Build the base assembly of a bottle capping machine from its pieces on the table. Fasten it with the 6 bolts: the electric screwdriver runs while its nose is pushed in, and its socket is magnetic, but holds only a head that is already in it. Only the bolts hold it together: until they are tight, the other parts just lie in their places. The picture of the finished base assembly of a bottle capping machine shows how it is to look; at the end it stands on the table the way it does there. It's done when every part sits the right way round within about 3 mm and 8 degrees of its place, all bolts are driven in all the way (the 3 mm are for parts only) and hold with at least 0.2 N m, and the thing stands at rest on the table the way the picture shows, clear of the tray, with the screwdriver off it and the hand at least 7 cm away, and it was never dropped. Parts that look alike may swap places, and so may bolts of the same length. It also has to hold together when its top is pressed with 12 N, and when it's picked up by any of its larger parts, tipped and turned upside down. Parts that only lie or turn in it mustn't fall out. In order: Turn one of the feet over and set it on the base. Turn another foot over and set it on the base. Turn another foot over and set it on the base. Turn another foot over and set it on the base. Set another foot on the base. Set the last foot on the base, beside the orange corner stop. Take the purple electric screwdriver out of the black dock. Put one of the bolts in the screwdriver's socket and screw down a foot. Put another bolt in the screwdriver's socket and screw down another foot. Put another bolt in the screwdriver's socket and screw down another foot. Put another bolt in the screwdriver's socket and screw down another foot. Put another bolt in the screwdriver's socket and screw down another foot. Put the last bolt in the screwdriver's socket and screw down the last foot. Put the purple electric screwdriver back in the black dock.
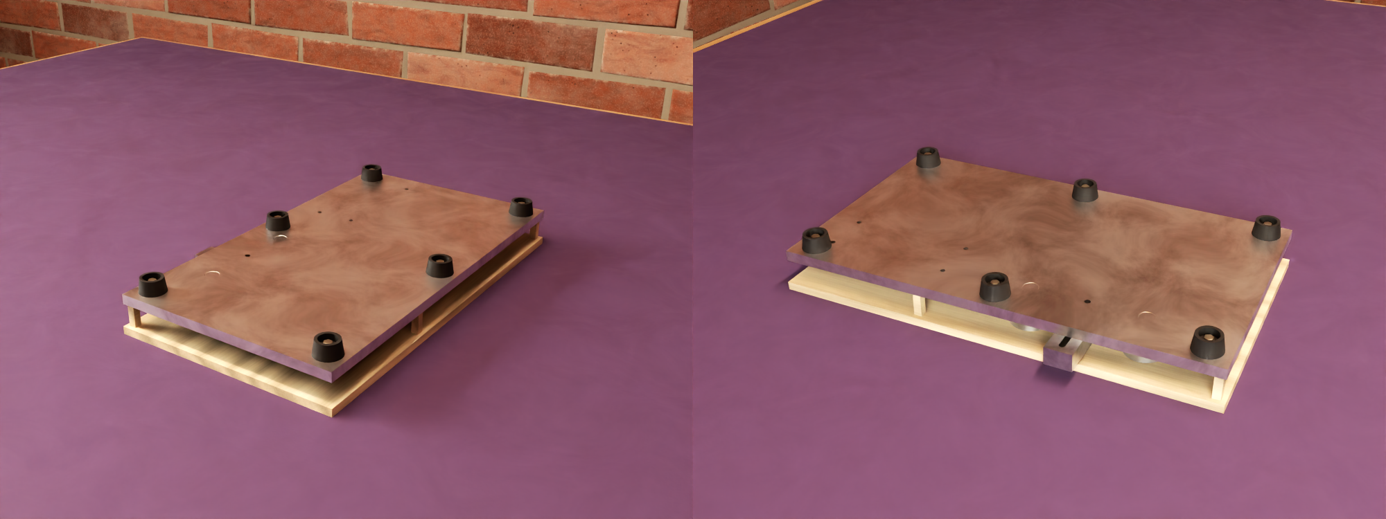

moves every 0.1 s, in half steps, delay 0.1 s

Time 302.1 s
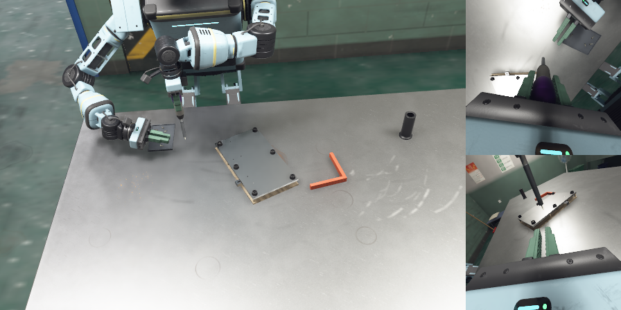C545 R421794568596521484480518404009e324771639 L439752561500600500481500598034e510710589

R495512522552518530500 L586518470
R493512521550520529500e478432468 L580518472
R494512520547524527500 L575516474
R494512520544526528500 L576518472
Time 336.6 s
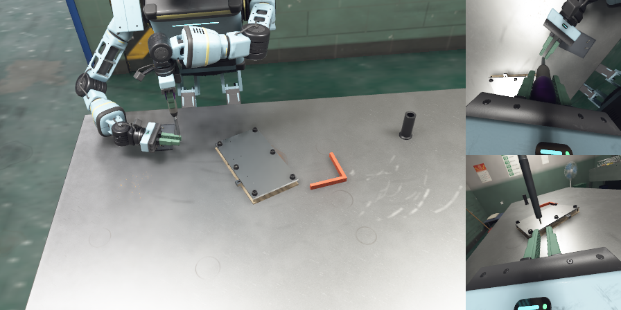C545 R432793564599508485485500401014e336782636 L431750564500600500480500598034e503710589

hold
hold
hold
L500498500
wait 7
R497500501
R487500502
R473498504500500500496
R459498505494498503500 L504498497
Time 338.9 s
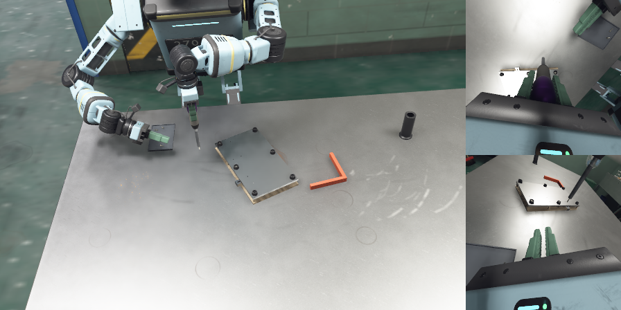C545 R420796567591540488514444419009e326772637 L452753549500600500480500598034e516713588

R495512509451468542500 L578516446
R494512508452464540500 L577516443
R494512508454460539500 L576514441
R494510508457458539500 L579514440
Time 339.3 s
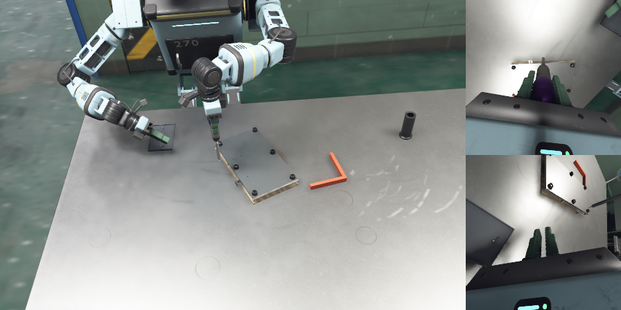C545 R419799569577562490552428453009e324767633 L470757536500600500480500598034e524715589

R495508506460456538500 L579514440
R494508508462452539500 L577514443
R491508509466448539500 L571514447
R491508509469446538500 L561518453
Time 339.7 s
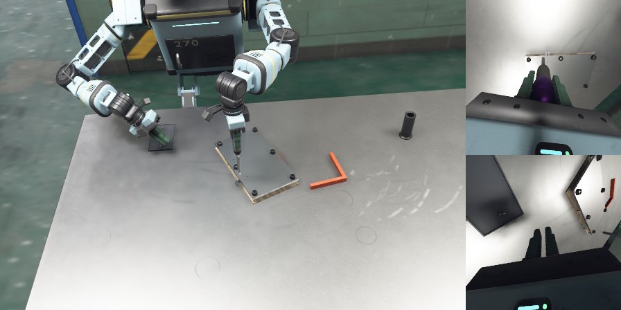C545 R418800571562578492578438492009e326763626 L485760525500600500480500598034e527716589

R494508508472444537500 L550520461
R494508508476442537500 L541520469
R491506509481442535500 L532516474
R491506509484440535500 L520512483
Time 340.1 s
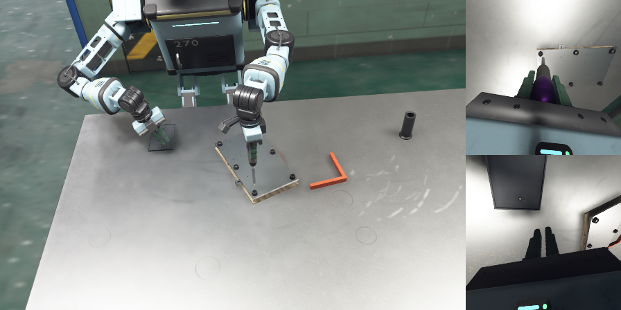C545 R416802573537593496584469545009e330760618 L498766515500600500480500598034e523717588

R491506509489438535500 L511508492
R491506509491438534500 L506502497
R492508511494440533500
R492516520497450528500
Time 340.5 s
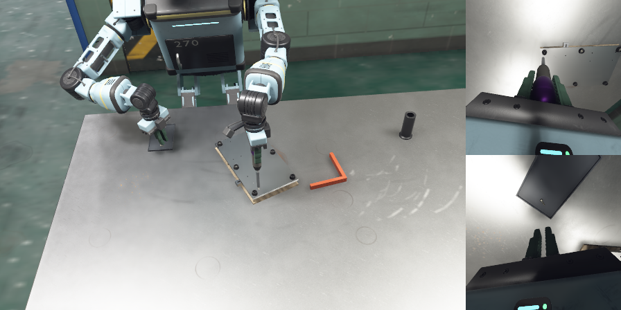C545 R414804574513599500558493581009e337757609 L501767513500600500480500598034e520718588

R494522529499464520500e509482482
R495532531499478511500
R497534528
R499530520502498501500
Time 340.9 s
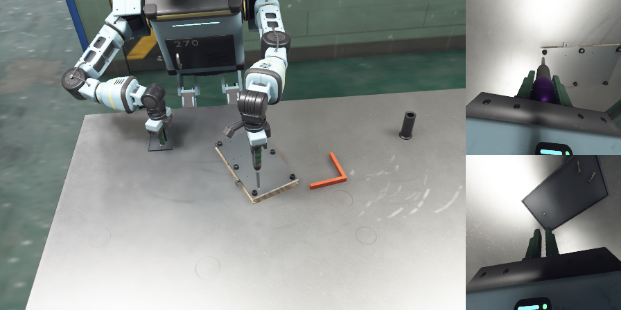C545 R412809580500600500537500593009e340755605 L501767513500600500480500598034e520718588

R501520507
hold
R500502500
hold
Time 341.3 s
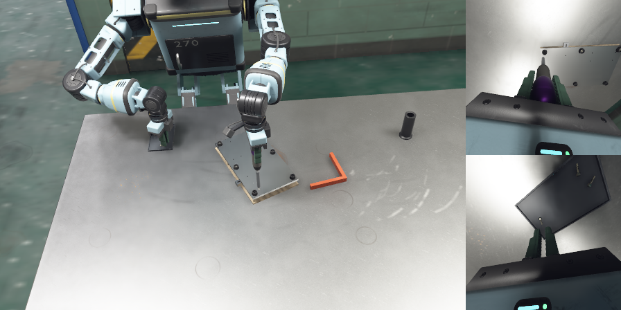C545 R413813582499600500536500593009e340757607 L501767513500600500480500598034e520718588

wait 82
L497500501
L491502500
L485504499
L482506500
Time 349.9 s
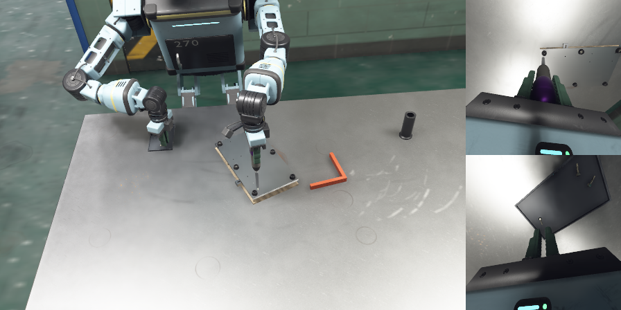C545 R412813582499600500537500593009e340757607 L499768513500600500480500598034e519718588

L485508499
L493508501
L499506502
hold
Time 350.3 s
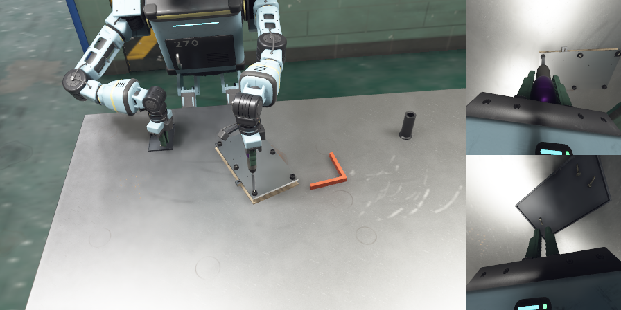C545 R412813582499600500537500593009e340757607 L497770513500600500480500598034e516719588

L500500500
hold
hold
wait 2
L498498499
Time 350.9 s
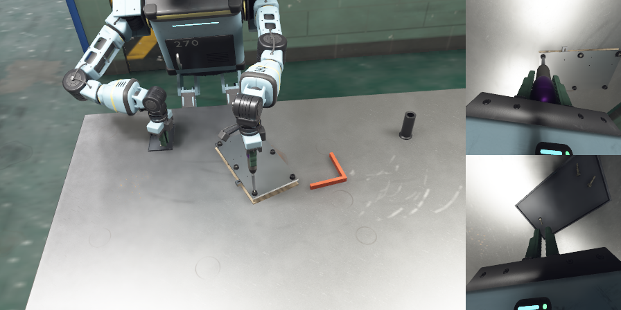C545 R412813582499600500537500593009e340757607 L497770513500600500480500598034e517719588

L499502497
L501506498
L500510500
L500510500
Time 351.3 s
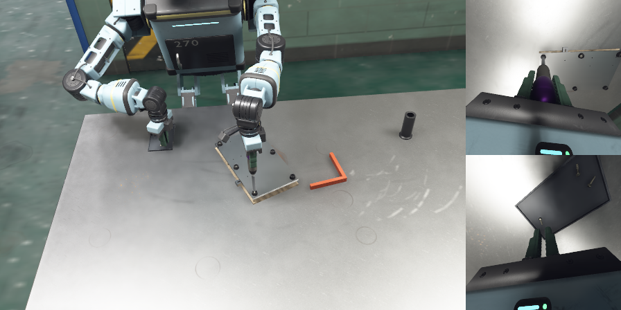C545 R412813582499600500537500593009e340757607 L497772513500600500480500598034e516720588

L500508500
hold
L498502499
hold
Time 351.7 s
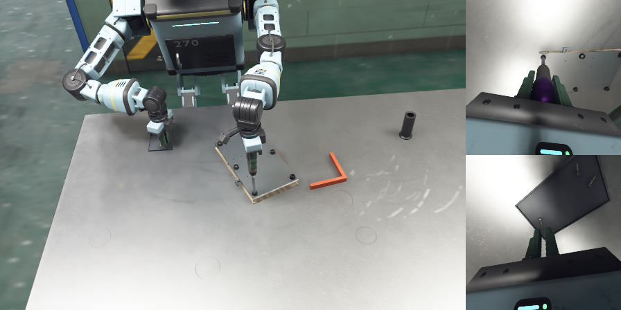C545 R412813582499600500537500593009e340757607 L497773513500600500480500598034e516721588

hold
L500502500
hold
hold
